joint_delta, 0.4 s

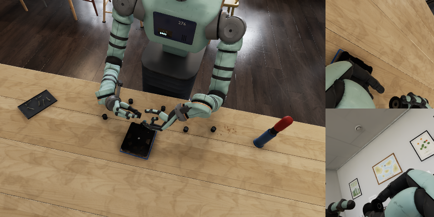R joints 28 13 -13 97 123 -38 -14, 528 -5 960, 0 100 -1, 82 0 57, 4, tips 13 28 104, 13 53 105, 5 38 53. L joints 38 12 -3 111 87 -101 141, 526 32 959, 3 -100 0, -57 -2 82, 21, tips 13 -16 105, 13 -63 106, 5 -36 62. Torso joints 192. Base. Camera 846 158 1554, -53 -12 -84, -32 94 7

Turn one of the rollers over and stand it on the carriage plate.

R500500500500500500500496t501507498i501493498m500500500 L511502460494458547513500t500500500i500500500m500500500 B500500500
